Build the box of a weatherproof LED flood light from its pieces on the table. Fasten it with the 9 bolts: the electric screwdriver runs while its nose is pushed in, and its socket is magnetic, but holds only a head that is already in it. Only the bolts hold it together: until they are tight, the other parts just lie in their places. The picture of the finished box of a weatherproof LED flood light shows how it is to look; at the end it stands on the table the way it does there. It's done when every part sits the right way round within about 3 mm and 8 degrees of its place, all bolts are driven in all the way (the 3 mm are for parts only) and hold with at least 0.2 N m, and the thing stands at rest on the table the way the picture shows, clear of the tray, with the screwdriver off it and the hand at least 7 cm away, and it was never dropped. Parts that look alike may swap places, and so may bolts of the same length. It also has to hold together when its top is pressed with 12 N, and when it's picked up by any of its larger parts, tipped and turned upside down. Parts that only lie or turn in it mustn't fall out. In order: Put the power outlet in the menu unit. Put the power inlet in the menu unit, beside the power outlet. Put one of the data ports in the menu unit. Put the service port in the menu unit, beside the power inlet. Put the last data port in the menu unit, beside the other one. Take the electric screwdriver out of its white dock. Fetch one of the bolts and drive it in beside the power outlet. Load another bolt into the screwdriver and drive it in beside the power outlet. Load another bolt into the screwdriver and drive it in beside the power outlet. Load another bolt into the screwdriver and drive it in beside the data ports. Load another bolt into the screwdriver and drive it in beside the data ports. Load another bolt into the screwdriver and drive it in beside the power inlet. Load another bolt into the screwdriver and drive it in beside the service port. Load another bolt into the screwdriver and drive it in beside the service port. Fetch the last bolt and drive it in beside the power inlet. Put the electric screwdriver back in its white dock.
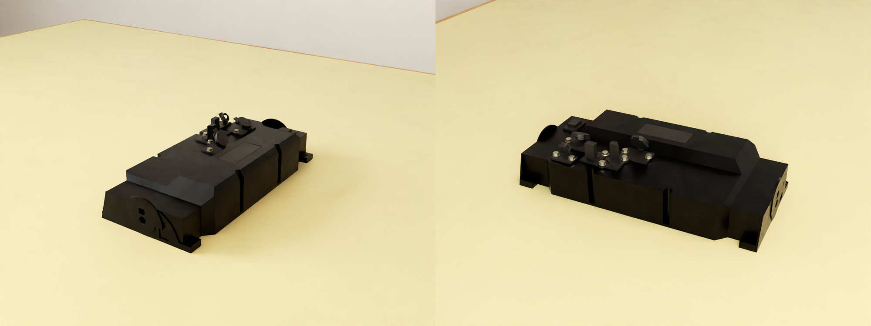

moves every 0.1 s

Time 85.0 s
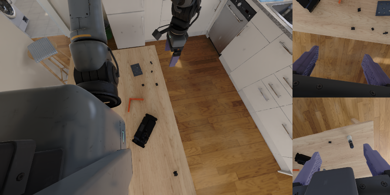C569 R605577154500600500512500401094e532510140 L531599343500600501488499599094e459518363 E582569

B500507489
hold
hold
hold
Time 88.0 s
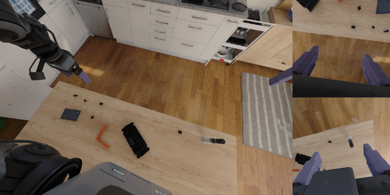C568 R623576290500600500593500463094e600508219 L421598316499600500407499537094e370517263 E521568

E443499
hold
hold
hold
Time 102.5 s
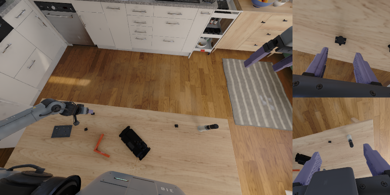C567 R603576315500600500598500480094e594508241 L375695306500598517400499504056e345580244 E510568

L499507501
L497518503500499500500
L498528504e506527500
L502533504500499499500e508528504
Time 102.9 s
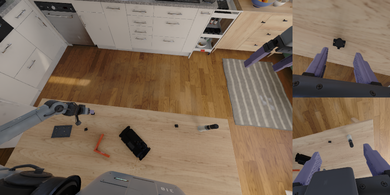C567 R603576315500600500598500480094e594509241 L375702306500599517400499503056e346588243 E510568

L505529505
L506520503500501500500e507518504
L503510502
hold
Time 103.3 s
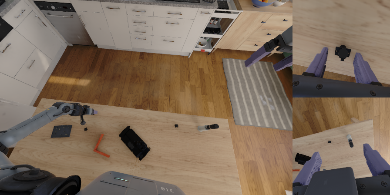C568 R610573315500600500598500482094e602506241 L384709303500598517400500501056e358594239 E510568

hold
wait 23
L500500500500500500460
L500500500500500500460
L500500500500500500460
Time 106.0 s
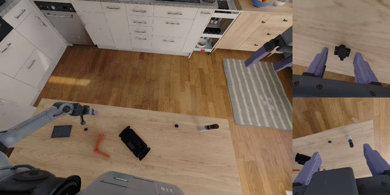C568 R610573315500600500598500482094e602506241 L384709303500598517400500501056e358594239 E510568

hold
L500500500500500500460
L500500500500500500461
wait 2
L500499500
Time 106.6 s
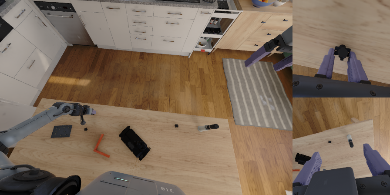C568 R610573315500600500598500482094e602506241 L384709303500598517400500501030e358594239 E510568

L500497500
L500493499
L500487499
L500482500
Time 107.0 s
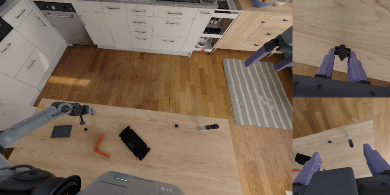C568 R610573315500600500598500482094e602506241 L384706303500598517400499501030e357591239 E510568

L500479501
L500479501
L500484500
L500491500
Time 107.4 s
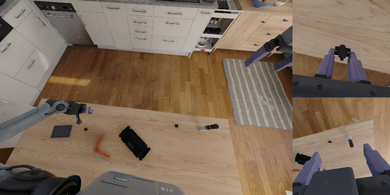C568 R610573315500600500598500482094e602506241 L384697303500598517400499501030e355583239 E510568

L500496500
hold
hold
hold
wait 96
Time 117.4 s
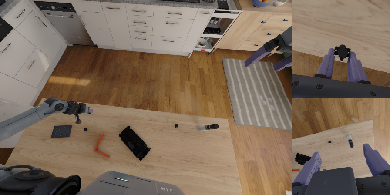C568 R610573315500600500598500482094e602506241 L384696303500598517400500501030e355582239 E510568

L503499498
L508497496
L516494491
L524491486
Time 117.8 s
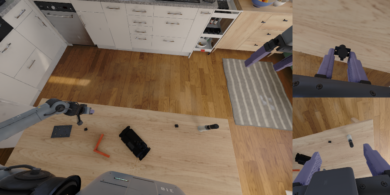C568 R610573315500600500598500482094e602506241 L389694300500598517400499501030e355581239 E510568

L532489481
L537486477
L536486477
L531488480
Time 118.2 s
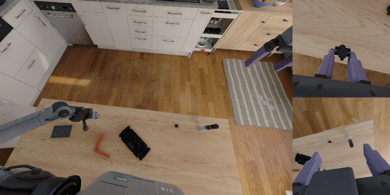C568 R610573315500600500598500482094e602506241 L404688291499598518400499501030e354579239 E510568

L523491486
L515494492
L507497496
hold
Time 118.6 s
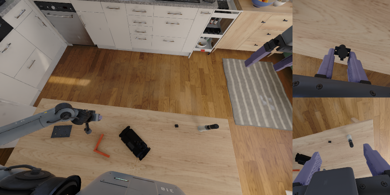C568 R610573315500600500598500482094e602506241 L410686287500598517400499501030e355581239 E510568

hold
hold
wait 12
L502501500
L508502500501503500500
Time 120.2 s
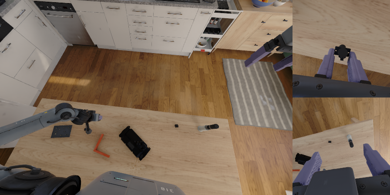C568 R610573315500600500598500482094e602506241 L410686287500598518400499502030e355581239 E510568

L517505499502507501500
L527507497504510501500
L537508496505513500500
L547507494506516500500e513538492
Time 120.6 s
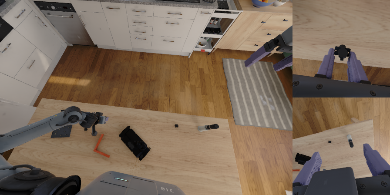C568 R610573315500600500598500482094e602506241 L423689286503597523402498519030e357591238 E510568

L555505492508518500500e516543486
L555502489509518499500e516540482
L548497489508515498500e513532480
L537494490507511498500e511523478
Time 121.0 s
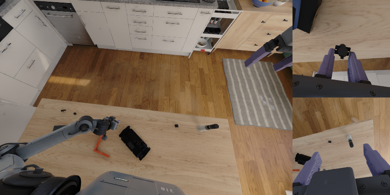C568 R610573315500600500598500482094e602506241 L444690282510594532409496540030e364608231 E510568

L528494492506508499500e508515478
L521495492505506499500e505510481
L515495494504504499500e503505486
L510496495503503499500e502503490
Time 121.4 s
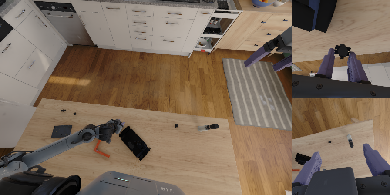C568 R610574315500600500598500482094e602506241 L454688278515591538413494549030e367614223 E510568

L506498497502502499500
L503499499
hold
hold
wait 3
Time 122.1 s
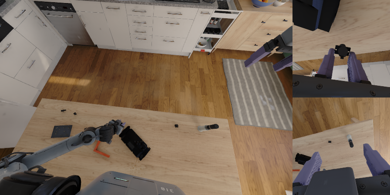C568 R610574315500600500598500482094e602506241 L455687278516591539414494550030e367614222 E510568

hold
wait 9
L502500499500501501500e502503496
L506498496500502501500e506508490
L512495491501503502500e510513484
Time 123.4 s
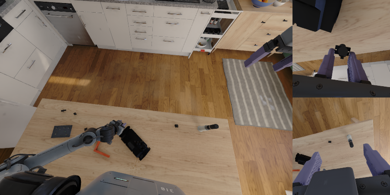C568 R610574315500600500598500482094e602507241 L457687277516591539415493552030e368616220 E510568

L514493488500504504500e513516480
L512493487499504504500e515515480
L508495491499503503500e511510485
L503497495
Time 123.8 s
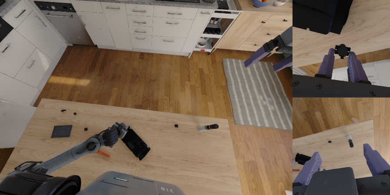C568 R610574315500600500598500482094e602507241 L462684272514592537418490556030e374622211 E510568

hold
hold
hold
hold
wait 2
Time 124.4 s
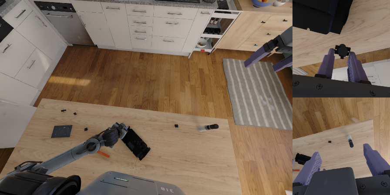C568 R610574315500600500598500482094e602507241 L462684272514592537418489556030e374622212 E510568

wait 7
L501500499
L503498495499501501500e507506491
L506495489497503503500
L508493482495504504500
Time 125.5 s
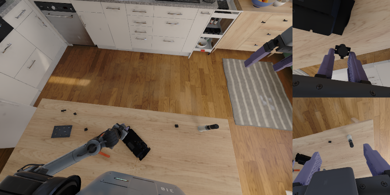C568 R610574315500600500598500482094e602506241 L464683269513593535419489558030e377624208 E510568

L506492484495504504500e518511478
L505495486495503502500e516509478
L503497491497502501500
hold
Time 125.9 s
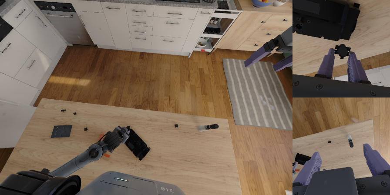C568 R610574315500600500598500482094e602506241 L466681263511595528423491563030e383628200 E510568

hold
hold
L501501499
hold
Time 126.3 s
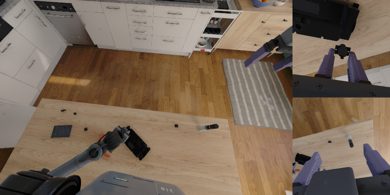C568 R610574315500600500598500482094e602506241 L466680263511595528423490563030e382628201 E510568

L500500500
hold
hold
hold
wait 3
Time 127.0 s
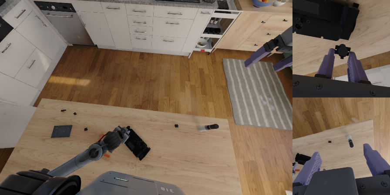C568 R610574315500600500598500482094e602506241 L466681263511595528423490563030e382628201 E510568

L500500498499500500500
L502498492497502501500e509503489
L505496484494503501500e513505484
L505494479492504501500e517506480
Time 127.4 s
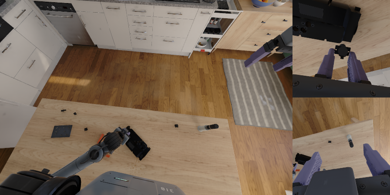C568 R610574315500600500598500482094e602506241 L467680260510597524425492565030e386629197 E510568

L505494476490505500500e519506478
L504495482492504500500
L502497491496502500500
hold
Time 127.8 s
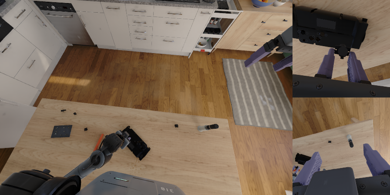C568 R610574315500600500598500482094e602506241 L468678253512599512428500570030e391630190 E510568

hold
hold
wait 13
L501501499
L503503498
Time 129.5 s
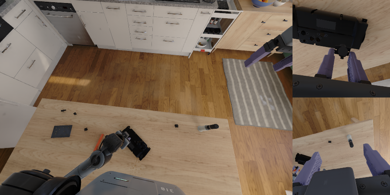C568 R610574315500600500598500482094e602506241 L468678252512599512428500570030e391630190 E510568

L506506497
L511510494
L516515491
L520521489500501500500
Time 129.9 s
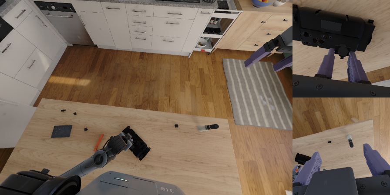C568 R610574315500600500598500482094e602506241 L473682250511599513428499570030e389631198 E510568

L523524487
L521521487
L517517489
L513512492
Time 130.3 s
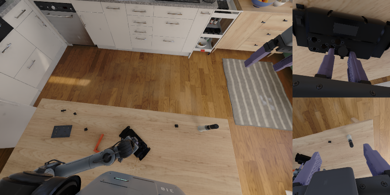C568 R610574315500600500598500482094e602506241 L480691245511599513429499570030e388634212 E510568

L509507495
L504503497
hold
hold
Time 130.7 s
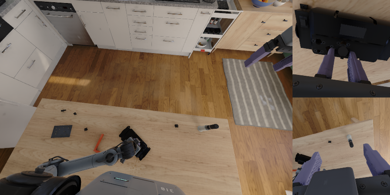C568 R610574315500600500598500482094e602506241 L483694243511599512429499570030e390635214 E510568

hold
hold
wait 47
L501501502499500501500
L501503503498499502500
